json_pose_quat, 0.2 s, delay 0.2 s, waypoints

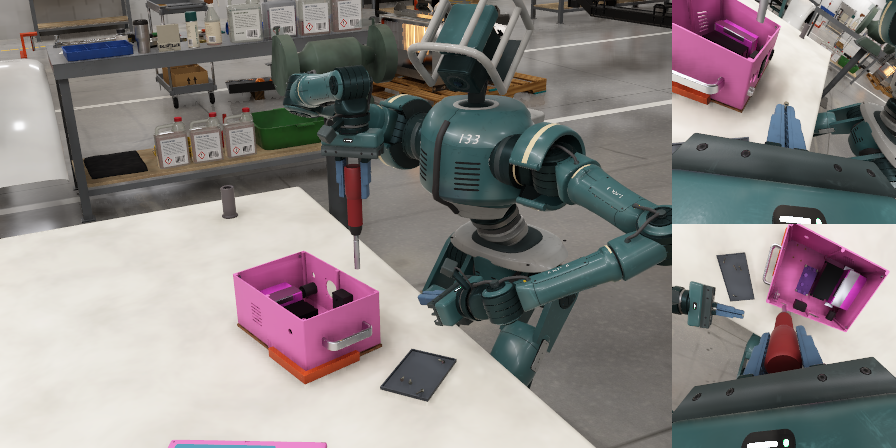R 432 41 329, 2 1 -100, 50 -87 0, 34. L 362 164 115, -7 -94 -32, -98 0 20, 2. Base. Camera 1348 1114 833, -58 -72 -38, -76 64 -5
{"right": {"position": [0.432, 0.041, 0.329], "rotation": [0.004, -0.967, -0.256, -0.009], "gripper": 0.034}, "left": {"position": [0.362, 0.164, 0.115], "rotation": [0.466, 0.614, -0.534, 0.348], "gripper": 0.002}, "base": [0.000, 0.000, 0.000]}

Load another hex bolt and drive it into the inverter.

{"right": {"position": [0.363, 0.099, 0.339], "rotation": [0.010, -0.967, -0.256, -0.008], "gripper": 0.000}, "left": {"position": [0.353, 0.138, 0.135], "rotation": [0.499, 0.502, -0.541, 0.453], "gripper": 0.000}}
